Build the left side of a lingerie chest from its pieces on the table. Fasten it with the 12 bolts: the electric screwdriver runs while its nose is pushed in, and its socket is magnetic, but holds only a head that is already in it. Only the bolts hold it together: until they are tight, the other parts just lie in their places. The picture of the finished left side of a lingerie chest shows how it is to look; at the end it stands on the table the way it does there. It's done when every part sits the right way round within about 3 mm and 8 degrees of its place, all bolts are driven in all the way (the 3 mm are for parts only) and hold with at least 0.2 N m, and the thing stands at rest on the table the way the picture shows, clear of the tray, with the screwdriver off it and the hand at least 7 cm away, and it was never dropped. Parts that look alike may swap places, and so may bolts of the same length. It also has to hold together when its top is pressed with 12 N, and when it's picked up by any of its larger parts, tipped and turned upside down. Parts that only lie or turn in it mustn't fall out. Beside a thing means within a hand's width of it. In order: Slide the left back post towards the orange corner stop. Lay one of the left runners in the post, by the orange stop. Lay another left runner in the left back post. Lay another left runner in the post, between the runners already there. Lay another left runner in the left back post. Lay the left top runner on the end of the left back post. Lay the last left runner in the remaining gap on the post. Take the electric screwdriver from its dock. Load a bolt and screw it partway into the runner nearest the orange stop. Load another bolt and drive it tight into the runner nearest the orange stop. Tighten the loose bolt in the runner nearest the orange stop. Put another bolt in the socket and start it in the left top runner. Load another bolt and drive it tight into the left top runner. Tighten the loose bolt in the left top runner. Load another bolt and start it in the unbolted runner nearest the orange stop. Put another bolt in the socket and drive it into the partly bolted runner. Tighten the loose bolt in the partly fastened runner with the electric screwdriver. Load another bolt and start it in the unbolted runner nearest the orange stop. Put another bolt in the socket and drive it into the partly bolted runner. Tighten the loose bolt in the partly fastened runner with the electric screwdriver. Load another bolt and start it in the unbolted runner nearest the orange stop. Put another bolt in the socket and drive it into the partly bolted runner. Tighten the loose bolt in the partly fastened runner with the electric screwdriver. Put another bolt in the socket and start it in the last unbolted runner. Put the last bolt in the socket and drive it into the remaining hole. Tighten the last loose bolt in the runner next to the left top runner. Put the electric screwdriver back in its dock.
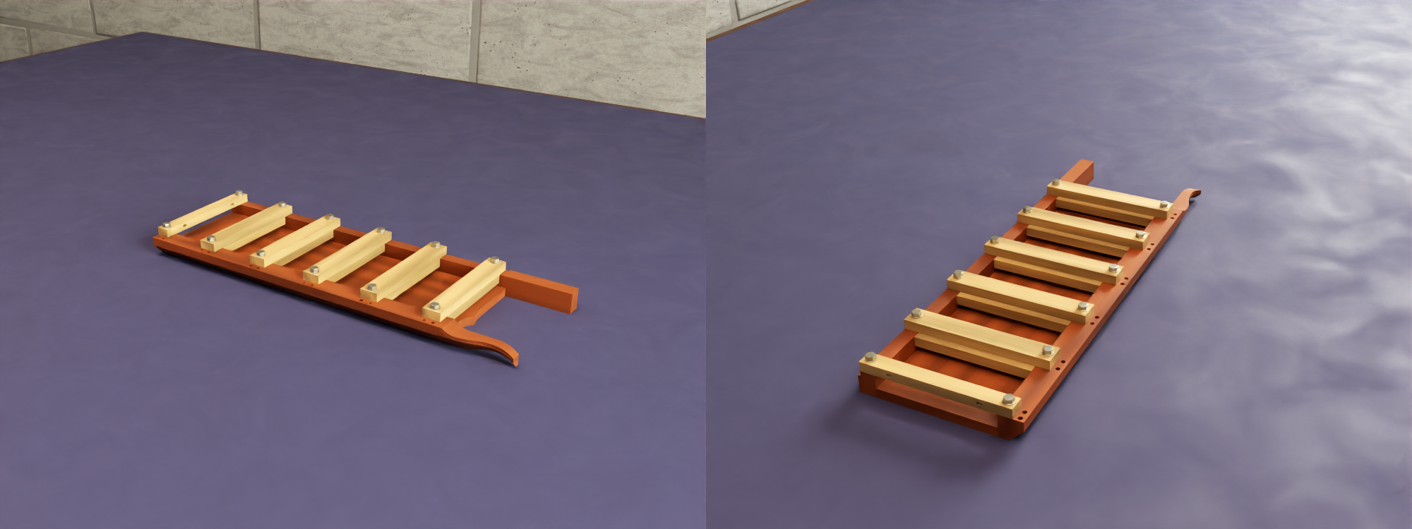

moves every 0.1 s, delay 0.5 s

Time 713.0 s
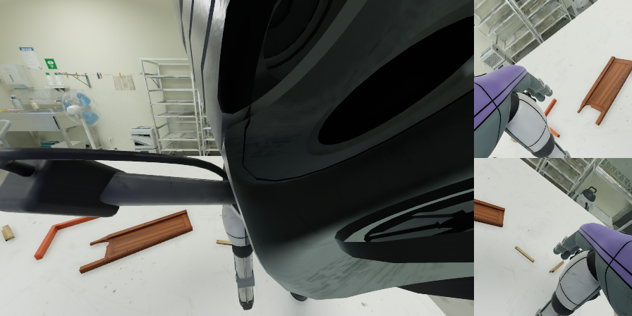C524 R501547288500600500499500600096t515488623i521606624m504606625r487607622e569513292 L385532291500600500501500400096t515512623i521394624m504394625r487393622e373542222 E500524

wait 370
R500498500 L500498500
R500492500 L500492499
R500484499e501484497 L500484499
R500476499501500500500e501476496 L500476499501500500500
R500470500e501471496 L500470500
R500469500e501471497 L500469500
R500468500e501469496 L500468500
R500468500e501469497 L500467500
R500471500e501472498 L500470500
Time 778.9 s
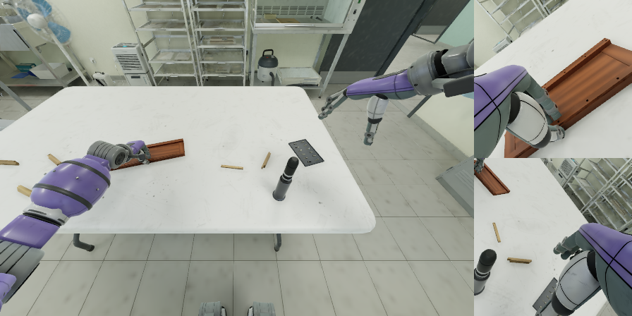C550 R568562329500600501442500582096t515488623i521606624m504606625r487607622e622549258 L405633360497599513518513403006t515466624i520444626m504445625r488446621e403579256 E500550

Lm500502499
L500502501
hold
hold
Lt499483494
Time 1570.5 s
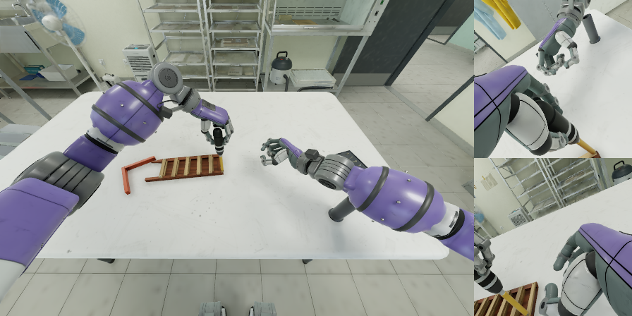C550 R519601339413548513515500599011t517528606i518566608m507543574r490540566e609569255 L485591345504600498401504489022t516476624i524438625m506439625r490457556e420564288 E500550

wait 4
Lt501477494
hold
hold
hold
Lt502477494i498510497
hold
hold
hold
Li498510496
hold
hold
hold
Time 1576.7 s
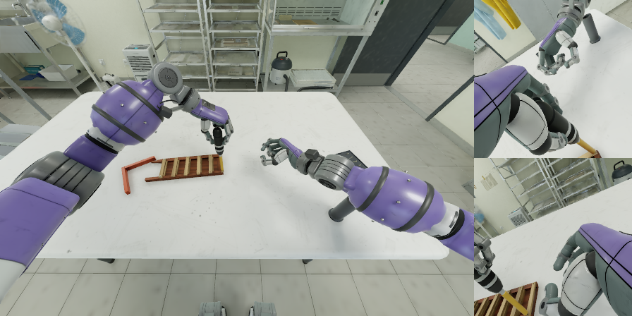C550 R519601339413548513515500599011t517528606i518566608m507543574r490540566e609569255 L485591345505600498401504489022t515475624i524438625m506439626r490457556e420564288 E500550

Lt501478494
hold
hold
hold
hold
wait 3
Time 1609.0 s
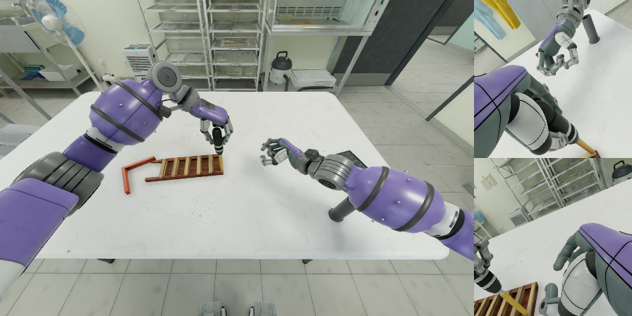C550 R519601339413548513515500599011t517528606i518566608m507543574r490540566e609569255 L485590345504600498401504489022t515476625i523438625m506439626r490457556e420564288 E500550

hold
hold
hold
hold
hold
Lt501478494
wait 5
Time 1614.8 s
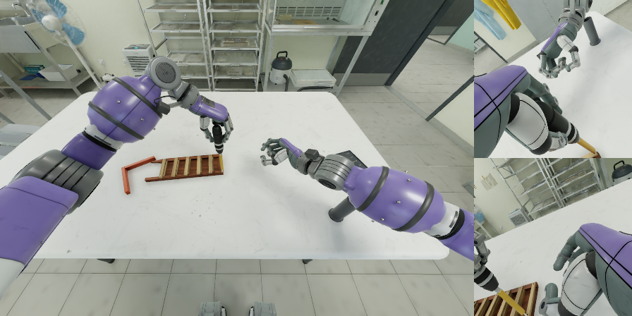C550 R519601339413548513515500599011t517528606i518566608m507543574r490540566e609569255 L485588345504600498401504489022t515475624i524437625m505439626r490457556e420563289 E500550

hold
hold
hold
hold
hold
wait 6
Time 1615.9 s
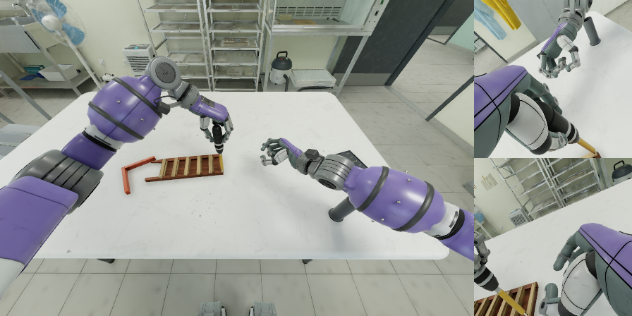C550 R519601339413548513515500599011t517528606i518566608m507543574r490540566e609569255 L485588345504600498401504489022t515475625i524438625m505439626r490457556e420563289 E500550

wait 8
Lm501511495
hold
hold
hold
hold
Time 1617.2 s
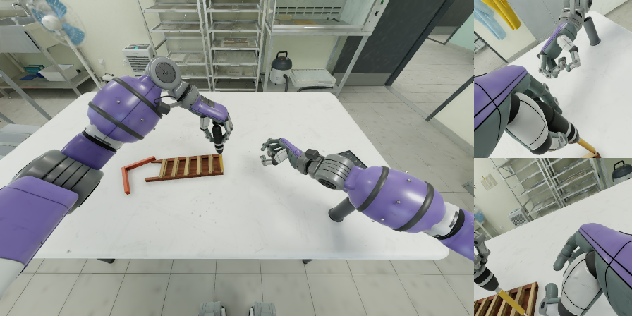C550 R519601339413548513515500599011t517528606i518566608m507543574r490540566e609569255 L485588345504600498401504489022t515475625i524438625m505439626r490457556e420563289 E500550

hold
Li498510497
hold
hold
hold
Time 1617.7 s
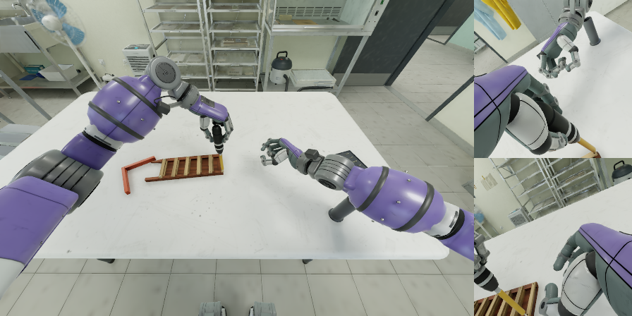C550 R519601339413548513515500599011t517528606i518566608m507543574r490540566e609569255 L485588345504600498401504489022t515475625i524438625m507439626r490457556e420563289 E500550

Lm499511495
R501500500 L497494498501499498500
R502500500500501499500 L493486497502499494500e486499493
R502500500 L486482496503499489500
R500500500500500500500 L480482496504500485500i499510497
L473492497503500484500
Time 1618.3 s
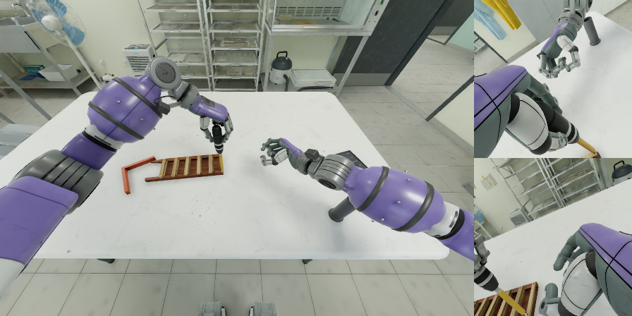C550 R519601339413548513515500599011t517528606i518566608m507543574r490540566e609569255 L485588345504600498401504489022t515475625i523438625m507439626r490457556e420563289 E500550

R500500500 L468504499502500485500
L470515500501500486500
L477519501501501489500
L487519502500501493500t502477493
L495516501
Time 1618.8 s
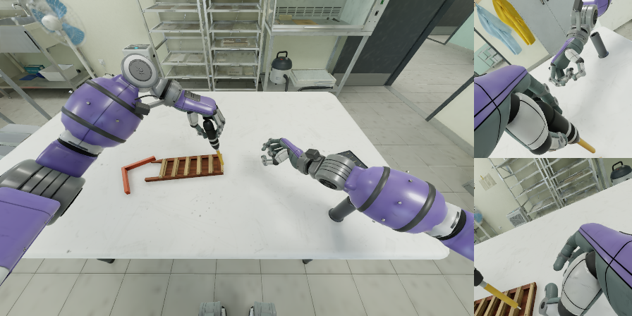C550 R520601340414549513515500599011t517528606i518566608m507543574r490540566e609569255 L478581343524597503404524489022t515475625i524438625m506439626r490457556e411565282 E500550

L499510500
hold
hold
hold
hold
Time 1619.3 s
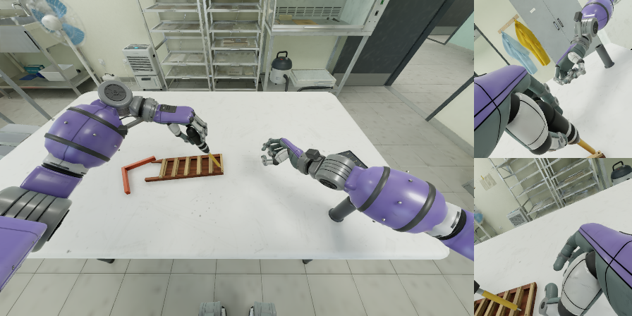C550 R520601340414549513515500599011t517528606i518566608m507543574r490540566e610569255 L469589344540592504409540490022t515475625i524438625m506439626r490457556e407572274 E500550

hold
Lt503478494
hold
L500499500500500499500
hold
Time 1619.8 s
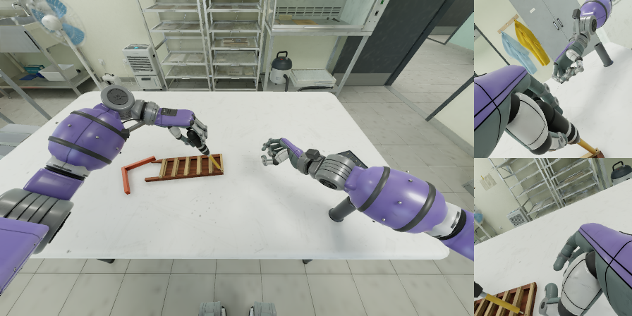C550 R520601339414549513515500599011t517528606i518566608m507543574r490540566e610569255 L469590344539592504409540490022t515475625i524438625m506439626r490457556e407572274 E500550

hold
hold
hold
hold
hold
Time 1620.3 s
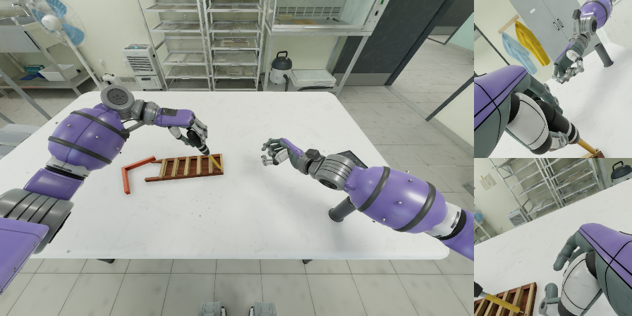C550 R520601339414549513515500599011t517528606i518566608m507543574r490540566e610569255 L469590344540592504409540490022t516475625i524438625m506439626r490457556e407572274 E500550

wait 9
Lt501478493
hold
hold
hold
hold
hold
hold
hold
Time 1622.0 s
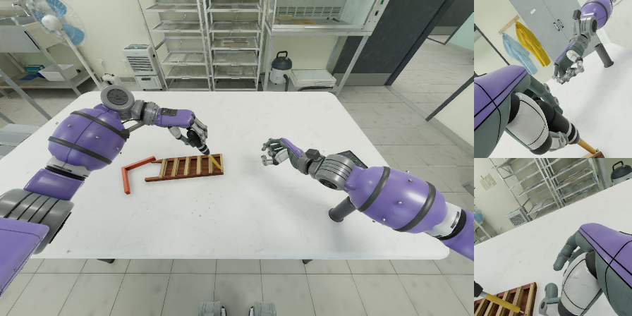C550 R520601339414549513515500599011t517528606i518566608m507543574r490540566e610569255 L469590344540592504409540490022t516475624i524438625m506439626r490457556e408572274 E500550

hold
Lt502478494
hold
hold
hold
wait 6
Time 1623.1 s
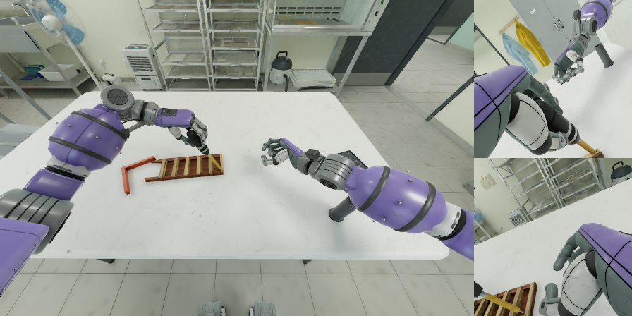C550 R520601339414549513515500599011t517528606i518566608m507543574r490540566e610569255 L469590344540592504409540490022t515475624i524438625m506439626r490457556e408572274 E500550

L501499499
L503500498
L504500498
L504500498
hold
L501499499
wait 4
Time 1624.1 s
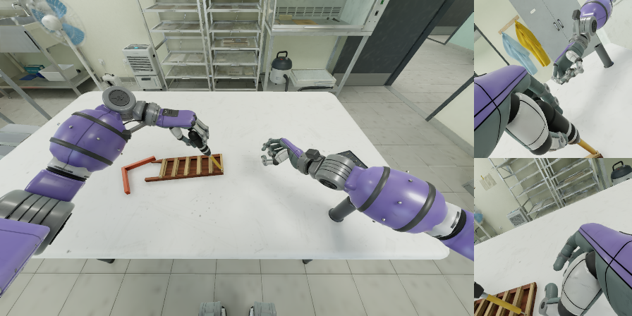C550 R520601339414549513515500599011t517528606i518566608m507543574r490540566e610569255 L470590343540592504409540490022t515475624i524438625m506439626r490457556e408573274 E500550

hold
hold
hold
hold
hold
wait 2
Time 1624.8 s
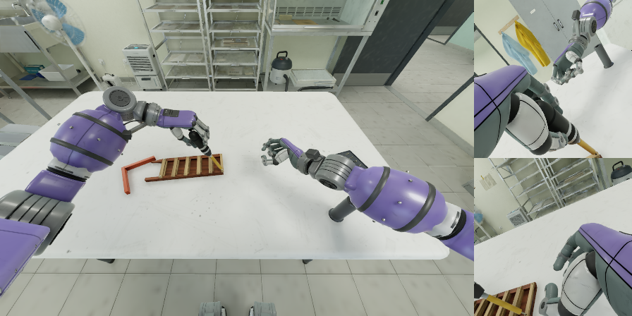C550 R520601339414549513515500599011t517528606i518566608m507543574r490540566e610569255 L470590343540592504409540490022t515475624i524438625m506439626r490457556e408573274 E500550

hold
hold
hold
hold
hold
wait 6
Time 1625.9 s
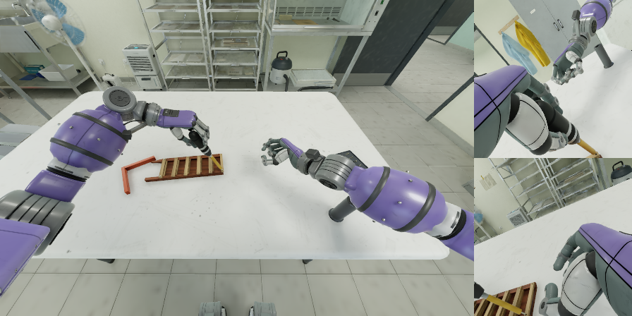C550 R520601339414549513515500599011t517528606i518566608m507543574r490540566e610569255 L470590343540592504409540490022t515475624i524438625m506439626r490457556e408573274 E500550

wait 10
Lt503478494
hold
hold
hold
Lt501478493
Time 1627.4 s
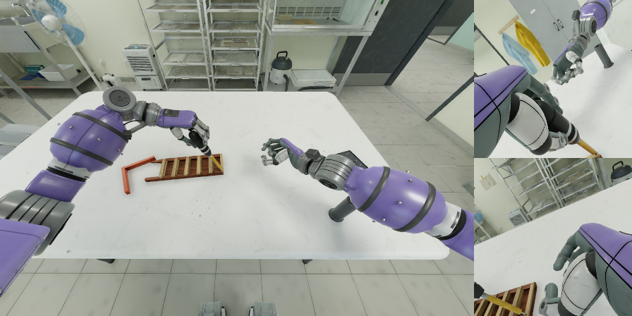C550 R520601339414549513515500599011t517528606i518566608m507543574r490540566e610569255 L470590343540592504409540490022t515475624i524438625m506439626r490457556e408573274 E500550

hold
hold
hold
L500500500t501478494
L500501500
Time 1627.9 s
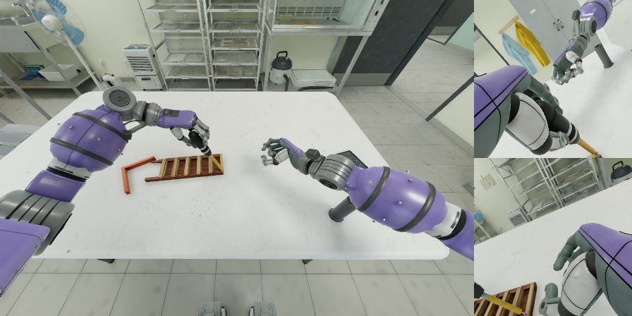C550 R520601339414549513515500599011t517528606i518566608m507543574r490540566e610569255 L470590343540592504409540490022t516475624i524438625m506439626r490457556e408573274 E500550

L500503500
hold
L500501499
hold
hold
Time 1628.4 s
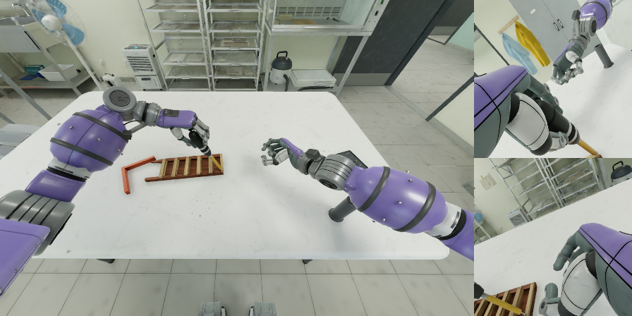C550 R520601339414549513515500599011t517528606i518566608m507543574r490540566e610569255 L470591343540592504409540490022t516475624i524438625m506439626r490457556e408573274 E500550

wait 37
L504498501500500503500
L511495502499500508500
L517493503498500511500
L519494503498500512500
L520496503498500513500
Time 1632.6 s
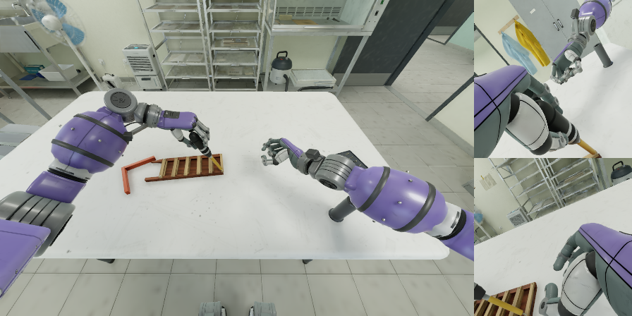C550 R520601339414549513515500599011t517528606i518566608m507543574r490540566e610569255 L470591343540592504409540490022t516475624i524438625m506439626r490457556e408573273 E500550

L520497503498500513500
L520498503498500512500
L520499503498499512500
L516500502499500510500t500478493
hold
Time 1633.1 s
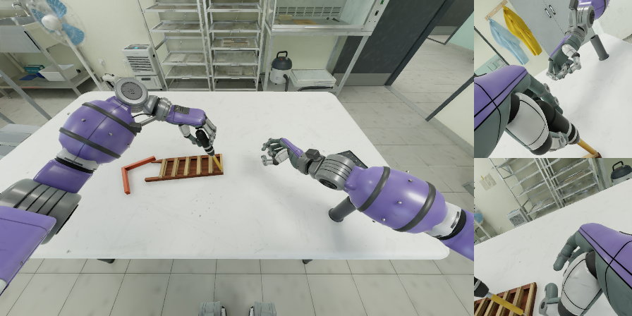C550 R520601340414549513515500599011t517528606i518566608m507543574r490540566e610569255 L476590344525597502404525489022t516475624i524438625m506439626r490457556e412569281 E500550

Lt501478494
L499499500
hold
hold
hold
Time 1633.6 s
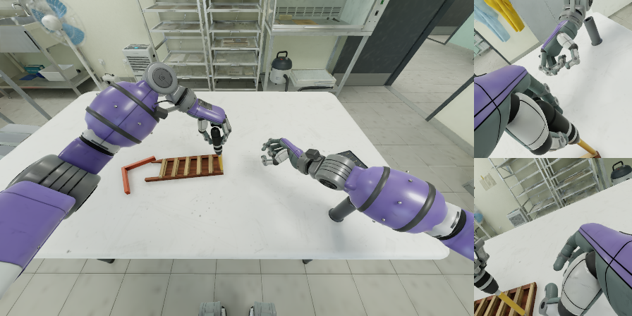C550 R521604338414549514516500599011t517528606i518566608m507543574r490540566e610571253 L486592344505600498401505489022t515475624i524438625m506439626r490457556e420567287 E500550

hold
hold
hold
hold
hold
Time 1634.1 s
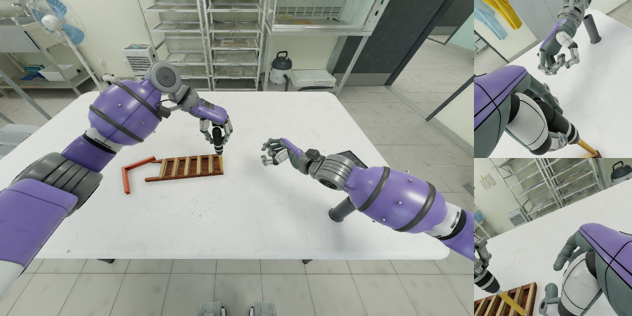C550 R520601339414549513515500599011t517528606i518566608m507543574r490540566e610569255 L485590345505600499401505489022t515475624i524438625m506439626r490457556e419564288 E500550

Lt503478494
hold
hold
hold
Li498511496
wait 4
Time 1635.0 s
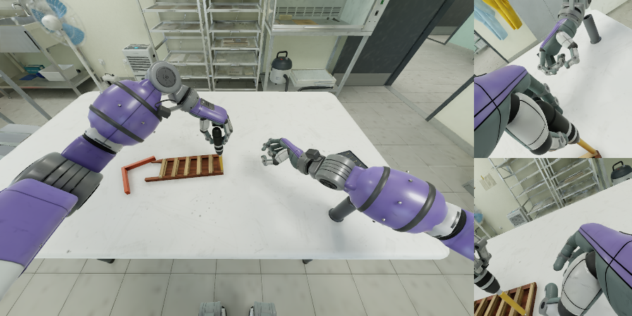C550 R520601339414549513515500599011t517528606i518566608m507543574r490540566e610569255 L485590345505600499401505489022t516475625i524438625m506439626r490457556e419564288 E500550

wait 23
L499499500
hold
L499500500
L500501499
L500503499
L500503500
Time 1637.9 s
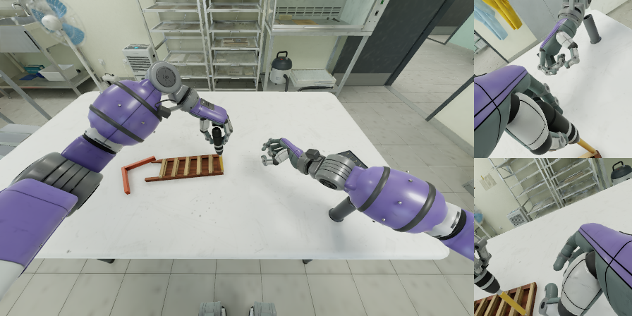C550 R520601339414549513515500599011t517528606i518566608m507543574r490540566e610569255 L485590345505600499401505489022t516475625i524438625m506439626r490457556e419564288 E500550

L500502500
hold
hold
hold
hold
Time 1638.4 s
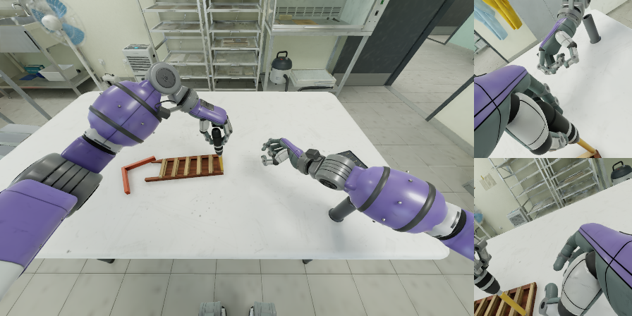C550 R520601339414549513515500599011t517528606i518566608m507543574r490540566e610569255 L485590345505600499401505489022t516476625i524438625m506439625r490457556e419565288 E500550

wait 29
L500499500
L500497500
L499497500
Lt502477493
hold
hold
L500501500
L499503500
L499503500
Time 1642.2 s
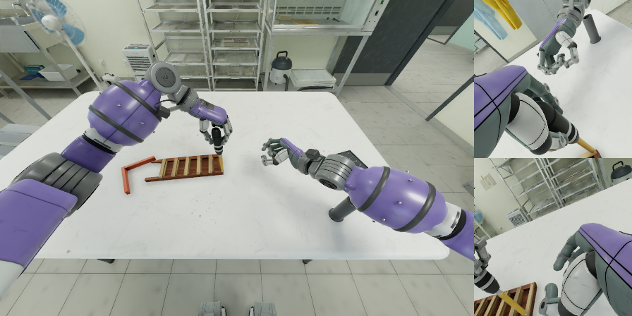C550 R521604338414549514516500599011t517528606i518566608m507543574r490540566e610571253 L485592344505600498401505489022t516476625i524438625m506439625r490457556e419567287 E500550

hold
hold
hold
Lm499510496
hold
hold
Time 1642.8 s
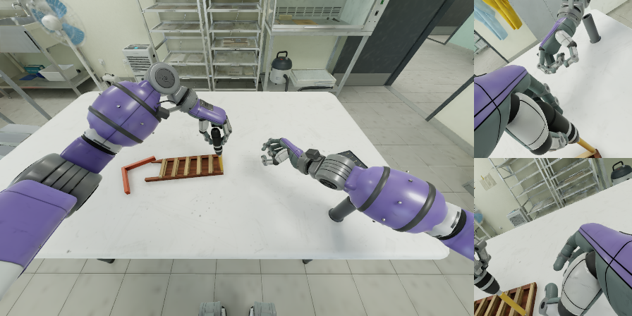C550 R520601339414549513515500599011t517528606i518566608m507543574r490540566e610569255 L484590345505600499401505489022t516475624i524438625m506439625r490457556e419565288 E500550

Lm500510496
hold
hold
hold
hold
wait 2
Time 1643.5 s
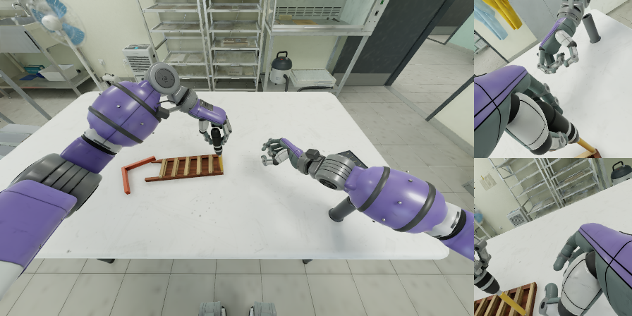C550 R520601340414549513515500599011t517528606i518566608m507543574r490540566e610569255 L484590345505600499401505489022t516475624i524438625m506439625r490457556e419565288 E500550

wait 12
Li497511496
hold
hold
hold
L500500500
L500498500
L500496500
L500496499
hold
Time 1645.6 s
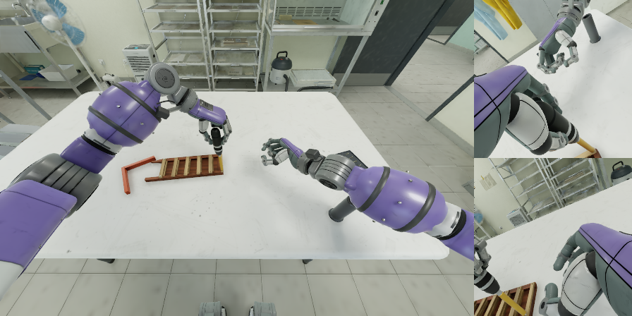C550 R520601340414549513515500599011t517528606i518566608m507543574r490540566e610569255 L484590345505600499401505489022t516475624i523438625m506439625r490457556e419565288 E500550

hold
Lt501478494
L500501500
L500503500i499511497
hold
hold
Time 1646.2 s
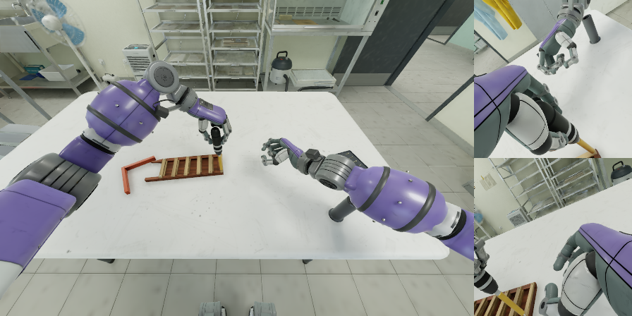C550 R520601339414549513515500599011t517528606i518566608m507543574r490540566e610569255 L484590345505600499401505489022t516475624i523438625m506439626r490457556e419564288 E500550

hold
hold
hold
hold
hold
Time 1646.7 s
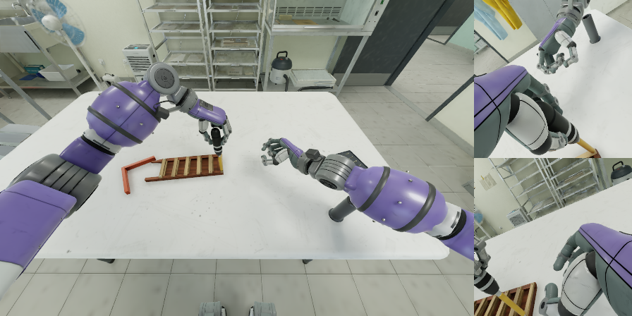C550 R520601339414549513515500599011t517528606i518566608m507543574r490540566e610569255 L484590345505600499401505489022t515475625i524438625m506439626r490457556e419565287 E500550

hold
hold
Lt502477493
hold
hold
hold
hold
Li497511496
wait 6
Li499511496
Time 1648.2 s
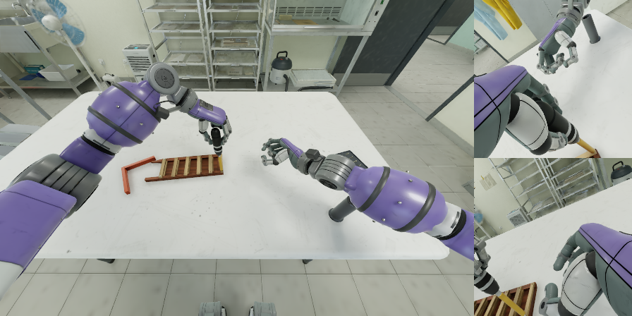C550 R520601339414549513515500599011t517528606i518566608m507543574r490540566e610569255 L484590345505600499401505489022t515475624i523438625m506439626r490457556e419565287 E500550

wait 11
Lt503478494
L500499500
L500498500
L500497500
hold
L500498501t502477493
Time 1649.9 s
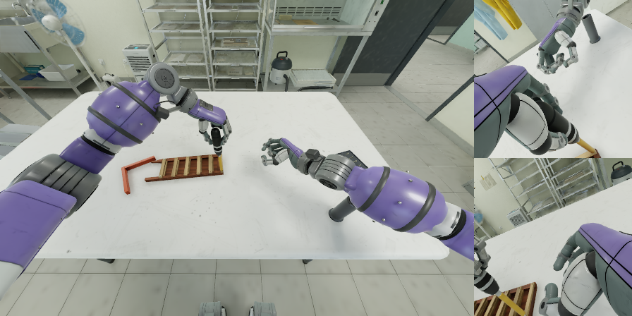C550 R520601339414549513515500599011t517528606i518566608m507543574r490540566e610569255 L484590345505600499401505489022t515475624i524438625m506439626r490457556e419565287 E500550

hold
L501500500
L500502500
L500503500
hold
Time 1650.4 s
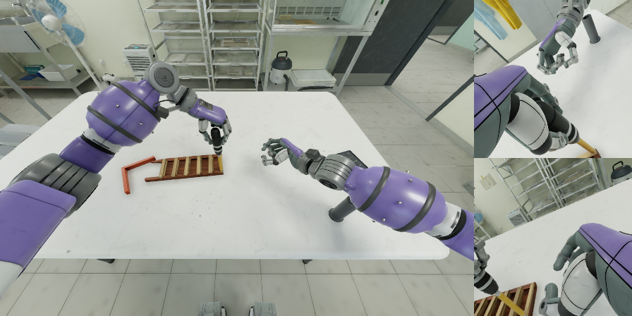C550 R521603338414549514516500599011t517528606i518566608m507543574r490540566e610571253 L485592344505600498401505489022t516475625i524438625m506439626r490457556e419567287 E500550

hold
Lt501478494
hold
hold
hold
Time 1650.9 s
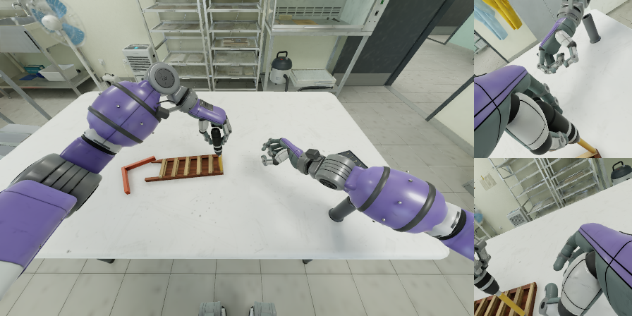C550 R520601339414549513515500599011t517528606i518566608m507543574r490540566e610569255 L484590345505600499401505489022t516475624i524438625m506439626r490457556e419565287 E500550

hold
hold
hold
hold
hold
hold
